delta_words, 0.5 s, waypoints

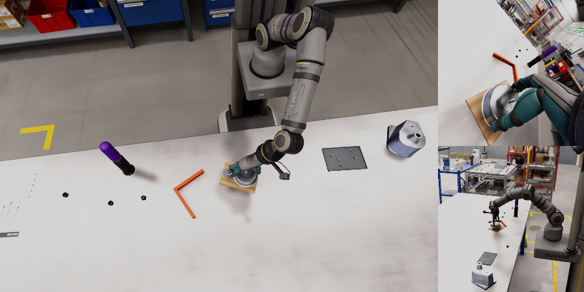R 61 778 295, 0 100 0, -100 0 -4, 71, tips 12 -2 105, 18 82 106, 3 82 105. Base. Camera 870, -4 89 46, 100 4 0

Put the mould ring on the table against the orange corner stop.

R left 13 up 11 near 7 cw 21 close 15t503547493i499468498m500485499 B500500500
